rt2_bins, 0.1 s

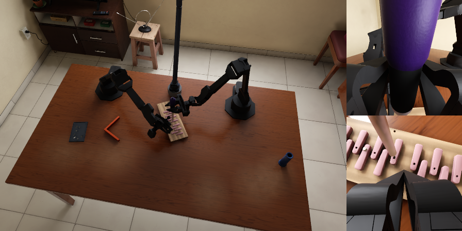R 302 21 29, -43 38 -82, 66 75 0, 0. L 277 5 186, 42 -91 1, -91 -42 0, 29. Camera 1114 200 1395, -54 -10 -83, -18 98 -1

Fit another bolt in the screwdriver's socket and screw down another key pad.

0 128 128 128 128 128 128 255 128 128 127 129 128 128 180
